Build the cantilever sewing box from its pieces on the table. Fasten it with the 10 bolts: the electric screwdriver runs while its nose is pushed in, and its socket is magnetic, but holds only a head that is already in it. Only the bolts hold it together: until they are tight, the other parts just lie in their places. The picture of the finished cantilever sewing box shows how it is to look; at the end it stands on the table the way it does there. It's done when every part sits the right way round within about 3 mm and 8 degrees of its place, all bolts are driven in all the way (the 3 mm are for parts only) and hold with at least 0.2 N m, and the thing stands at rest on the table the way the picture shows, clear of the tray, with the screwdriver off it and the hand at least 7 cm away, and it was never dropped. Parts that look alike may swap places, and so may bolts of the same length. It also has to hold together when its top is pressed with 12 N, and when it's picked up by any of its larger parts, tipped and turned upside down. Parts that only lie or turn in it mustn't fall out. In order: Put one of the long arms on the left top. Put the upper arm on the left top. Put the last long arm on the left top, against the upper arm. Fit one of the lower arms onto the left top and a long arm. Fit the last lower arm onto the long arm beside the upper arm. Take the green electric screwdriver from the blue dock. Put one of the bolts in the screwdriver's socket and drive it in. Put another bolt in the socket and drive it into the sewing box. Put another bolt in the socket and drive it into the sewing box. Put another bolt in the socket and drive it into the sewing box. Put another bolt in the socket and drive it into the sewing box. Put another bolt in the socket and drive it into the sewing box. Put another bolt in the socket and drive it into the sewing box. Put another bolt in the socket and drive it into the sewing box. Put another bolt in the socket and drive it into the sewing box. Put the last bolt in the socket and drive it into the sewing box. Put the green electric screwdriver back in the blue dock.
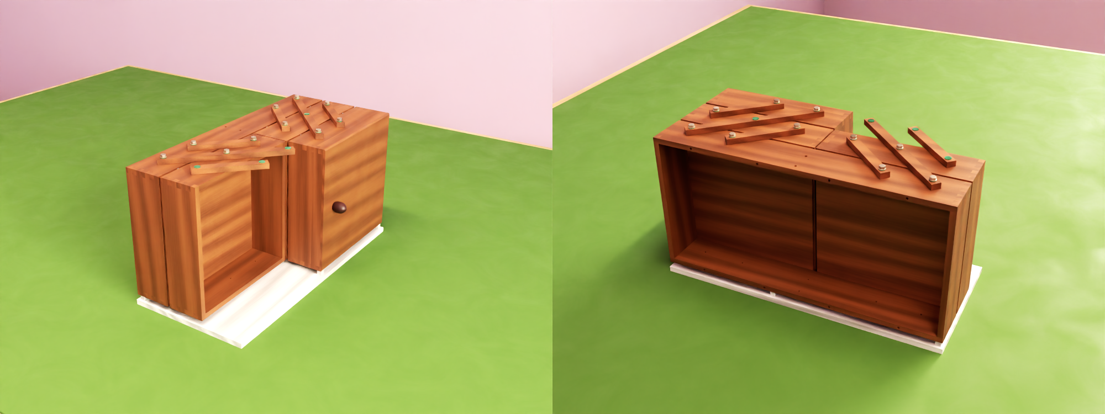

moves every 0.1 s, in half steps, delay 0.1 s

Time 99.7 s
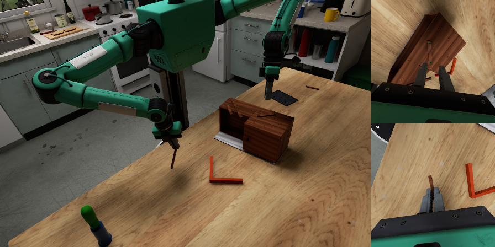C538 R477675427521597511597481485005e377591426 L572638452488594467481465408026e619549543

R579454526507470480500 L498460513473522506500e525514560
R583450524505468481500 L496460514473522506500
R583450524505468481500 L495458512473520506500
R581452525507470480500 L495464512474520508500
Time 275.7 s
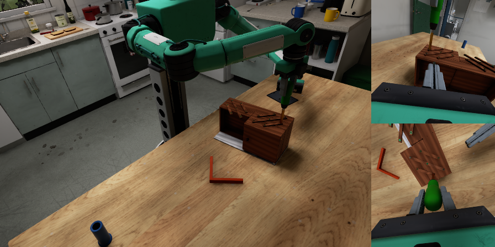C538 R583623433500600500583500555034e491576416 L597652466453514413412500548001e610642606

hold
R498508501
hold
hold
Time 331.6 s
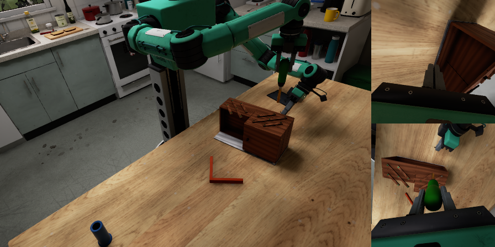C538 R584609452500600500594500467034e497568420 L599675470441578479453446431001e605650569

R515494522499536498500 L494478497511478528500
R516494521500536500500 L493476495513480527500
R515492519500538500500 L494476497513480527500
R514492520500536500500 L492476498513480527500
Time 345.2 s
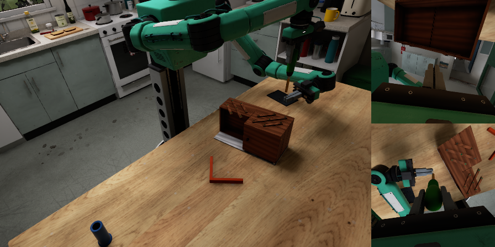C538 R597608467500600500413499451034e511562433 L597653466408514464536500407001e597656563

R496522498
R496514500
R497508502
R497508502
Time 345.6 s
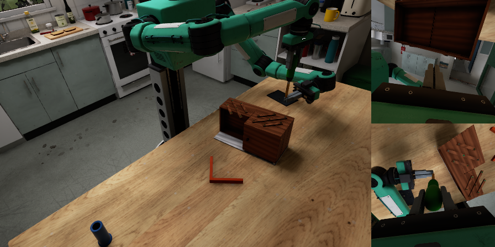C538 R598613466500600500413499451034e511565433 L597653466408514464536500407001e597656563

R497508502
R496508500501500497500
R497506499
R497506499
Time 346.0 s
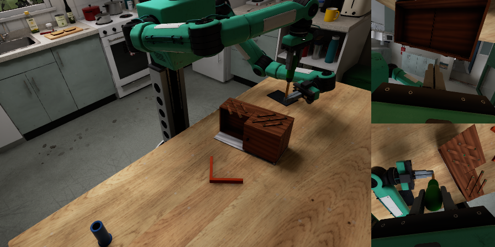C538 R598615466500600499413500451034e511565432 L597653466408515464536500407001e597656563

R498506501
R498508501
R497508502
hold
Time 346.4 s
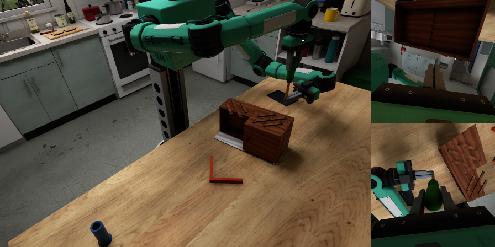C538 R598615466500600500413500451034e511566432 L597653466408515464536500407001e597656563

R496502500
R496498500
R496494500
R497492502
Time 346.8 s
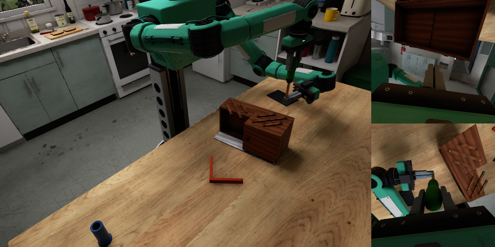C538 R598615466500600500413500451034e511566432 L597653466408515464536500407001e597656563

hold
hold
hold
hold
hold
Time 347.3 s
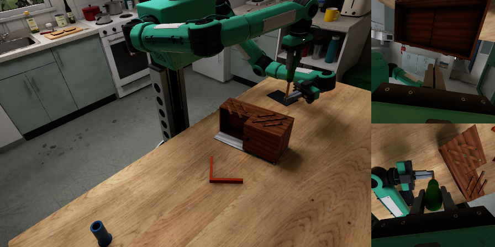C538 R598615466500600500413500451034e511565433 L597653466408514464536500407001e597656563

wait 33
L496498500500498500514
L496498500500498500509
L498498501500500500500
hold
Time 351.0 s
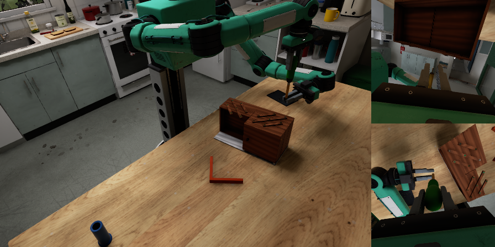C538 R598615466500600500413500451034e511565432 L597653466408514464537500407014e596656563

R496492500 L499496503
R493484499 L506496506
R493474499 L519498517502500496500
R496466498 L532504532507500487500
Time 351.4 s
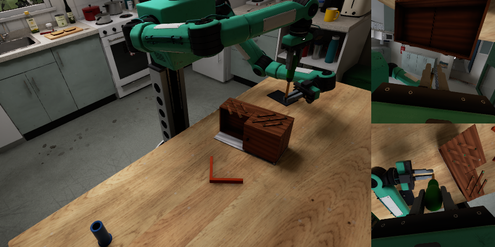C538 R598614466500600500413500451034e511565432 L598653467408514464536500407010e597656563

R493466492 L537514548510498476500e544472549
R478476482 L530524557511498471500e548468565
R462486466 L523532561514498467500
R446496445 L518532561515500466500
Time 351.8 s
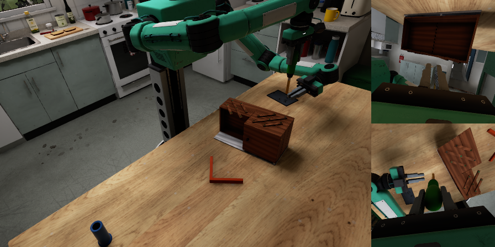C538 R596608464500600500413500451034e509562431 L606656476411530464537500407010e604651573

R434504427 L519530563515500466500
R425508421 L523532565515498466500
R422508423 L527534568515498466500
R421510425 L527530568515500466500
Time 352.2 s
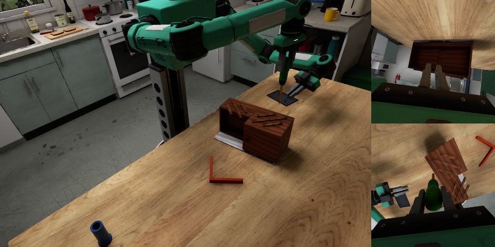C538 R583609450501600500413501451034e495563420 L611663489422555468538501408010e609647588

R428512430 L527528568514500467500
R441512441 L528528565514498467500
R458512459 L529528564515498466500
R477512479 L529526564514500464500
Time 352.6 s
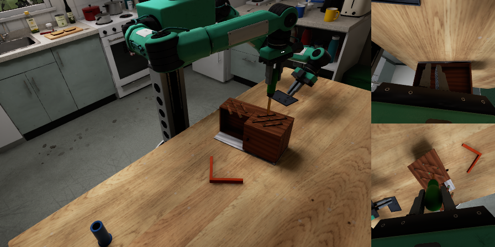C538 R569612435501600500413501451034e479566411 L617670503439575474540501408010e611642601

R489510493 L530526566515500466500
L530528566515498466500
L529528564515498466500
L527524563515500466500
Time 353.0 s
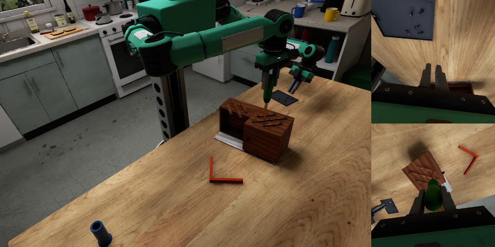C538 R566615432500600500413500451034e475567409 L624677517461590483541501409010e613636613

L527524563515500466500
R496498500 L525526564515498466500
L523530561514498467500
L519534554511498471500
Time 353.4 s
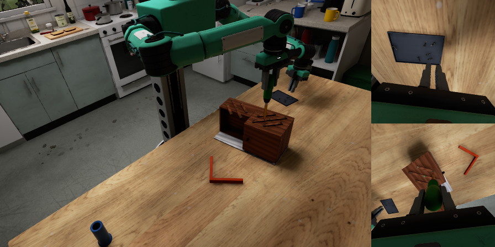C538 R566615432500600500413500451034e475567409 L630683531485599494542501409010e613629624

L514534538509500479500
L508526518
L501516506
L498508501
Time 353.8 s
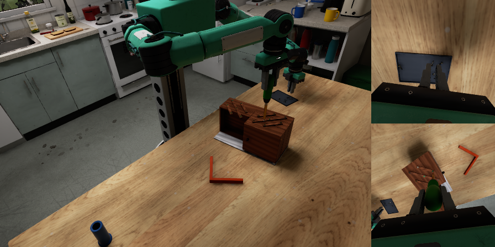C538 R566615432500600500413500451034e475567409 L634690539500600500542500409010e611627629

hold
hold
hold
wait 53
L497498499499500498503
